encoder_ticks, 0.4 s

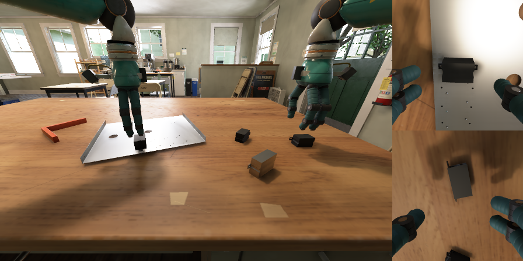R joints 88 67 -60 88 -94 89 47, 561 -288 81, 0 0 -100, -99 12 0, 71, tips 0 -45 146, 12 43 147, -12 43 147. L joints 103 58 -78 94 -89 82 78, 536 158 77, -1 0 -100, 95 32 -1, 79, tips 0 49 146, 12 -47 147, -12 -47 147. Torso joints 407. Base. Head 0 24. Camera 191 0 209, 91 0 -41, 0 -100 0
3045,2813,1369,3049,977,3064,2582,71,0,-45,146,12,43,147,-12,43,147,3216,2705,1156,3120,1035,2981,2933,79,0,49,146,12,-47,147,-12,-47,147,407,0,0,2048,2048,2322

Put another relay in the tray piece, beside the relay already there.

3028,2853,1374,3061,986,3059,2456,71,0,-45,146,12,44,147,-12,44,147,3216,2705,1156,3119,1035,2982,2934,79,0,49,146,12,-48,147,-12,-48,147,407,0,0,2048,2048,2323
